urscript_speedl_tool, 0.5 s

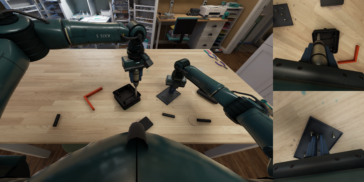R 240 497 440, 0 100 0, 98 0 -19, 10. L -3 321 369, 0 100 0, -94 0 -34, 33. Base. Head 0 48. Camera 1272, 0 74 67, 100 0 0

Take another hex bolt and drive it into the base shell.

speedl(in_tool([0.001, 0.001, 0.002, 0.00, 0.02, 0.00]), a=5) # right
rq_move(255) # right
speedl(in_tool([-0.001, 0.000, 0.006, 0.00, 0.00, 0.00]), a=5) # left
rq_move(255) # left
set_base([0.000, 0.000, 0.000])
set_head([0.00, 0.00])
